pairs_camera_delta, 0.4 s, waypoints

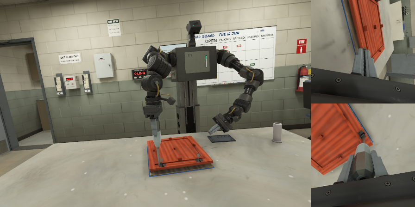R 3 120 644, 9 98 16, -27 18 -94, 34. L 332 171 877, -82 54 -21, -57 -78 26, 2. Base. Camera 428, -9 -98 -16

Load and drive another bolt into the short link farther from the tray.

R: position x=+0 y=+2 z=+1 rotation rx=+0.2 ry=-0.2 rz=-0.1 grip=-10 | L: position x=-17 y=-5 z=-9 rotation rx=-41.3 ry=+16.0 rz=+3.7 grip=+1 | base forward=+0 left=+0 turn_left=+0.0
